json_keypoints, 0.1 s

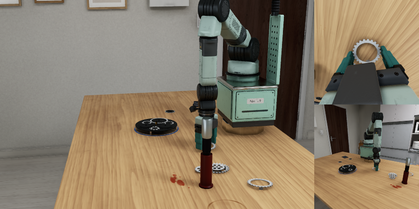R 238 220 24, 0 0 -100, 79 62 0, 83. Camera 613 1656 594, -11 -96 -26, -99 12 -2
{"arm": {"points": [237.8, 220.2, 143.7, 197.8, 187.8, 23.8, 278.4, 251.3, 23.6]}}

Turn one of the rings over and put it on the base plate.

{"arm": {"points": [241.4, 217.9, 155.7, 198.8, 191.4, 35.8, 284.2, 243.2, 35.6]}}
